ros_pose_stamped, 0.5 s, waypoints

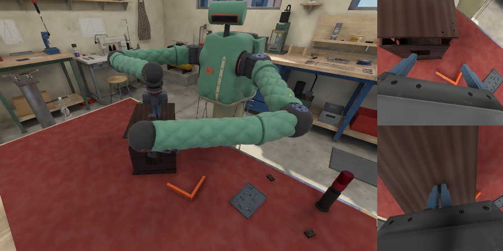R 691 23 1007, -1 -3 -100, -70 71 -1, 8. L 818 201 978, -55 -31 -77, -49 87 0, 110. Base. Camera 1141 603 1434, -63 -53 -56, -65 76 1
right_pose: {position: {x: 0.6907, y: 0.0233, z: 1.0074}, orientation: {x: 0.378, y: -0.926, z: 0.010, w: 0.012}}
right_gripper: {position: 0.0076}
left_pose: {position: {x: 0.8177, y: 0.2009, z: 0.9783}, orientation: {x: 0.238, y: -0.911, z: 0.085, w: 0.325}}
left_gripper: {position: 0.1100}
base: {forward: 0.0000, left: 0.0000, turn_left: 0.000}

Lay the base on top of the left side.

right_pose: {position: {x: 0.6894, y: 0.0227, z: 0.9942}, orientation: {x: 0.380, y: -0.925, z: 0.011, w: 0.012}}
right_gripper: {position: 0.0000}
left_pose: {position: {x: 0.8175, y: 0.2007, z: 0.9784}, orientation: {x: 0.238, y: -0.911, z: 0.085, w: 0.325}}
